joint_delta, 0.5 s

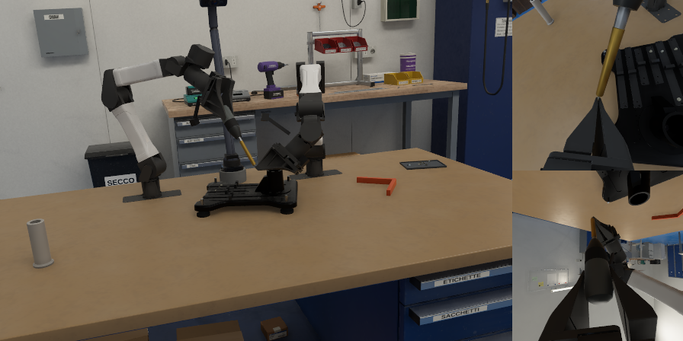R joints 56 -24 106 38 107 -3, 285 -55 1044, 70 53 -48, -67 72 -19, 37. L joints 21 23 90 51 44 79, 388 11 906, -8 -73 -67, -80 45 -39, 1. Camera 1686 -300 1251, -94 22 -26, 24 97 -6

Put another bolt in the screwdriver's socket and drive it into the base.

R467504486532381272490 L503498508488502507499
